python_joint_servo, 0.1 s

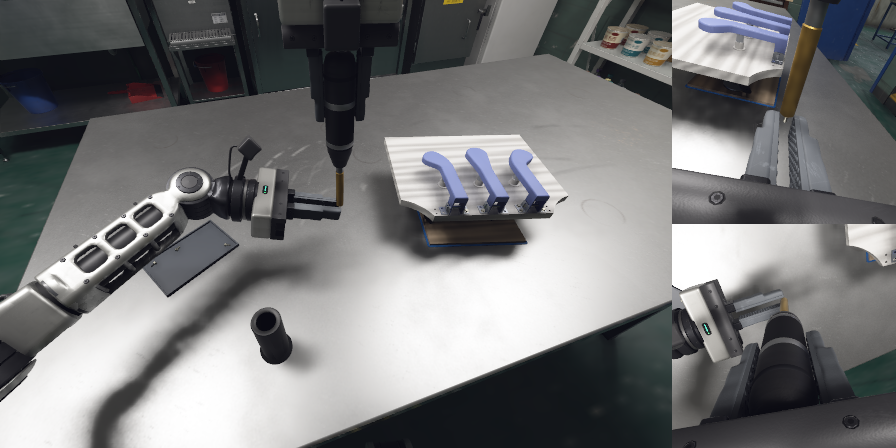R joints 111 15 -91 79 109 -98 66, 464 -35 1044, 0 -1 -100, -4 -100 1, 37. L joints 40 29 -49 87 117 -53 107, 461 -24 877, 0 -98 -21, -100 0 1, 10. Torso joints 349. Base. Head -4 48. Camera 119 -6 1220, 67 -5 -74, -7 -100 0
right.servo_j([1.930, 0.269, -1.586, 1.374, 1.897, -1.718, 1.158])
right.gripper.move(0.037)
left.servo_j([0.695, 0.505, -0.860, 1.521, 2.044, -0.926, 1.873])
left.gripper.move(0.010)
torso.move(0.349)
base.move(0.000, 0.000, 0.000)
head.move(-0.071, 0.838)

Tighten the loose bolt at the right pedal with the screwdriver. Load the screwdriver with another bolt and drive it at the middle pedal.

right.servo_j([1.930, 0.269, -1.585, 1.374, 1.899, -1.719, 1.158])
right.gripper.move(0.027)
left.gripper.move(0.017)
head.move(-0.073, 0.838)
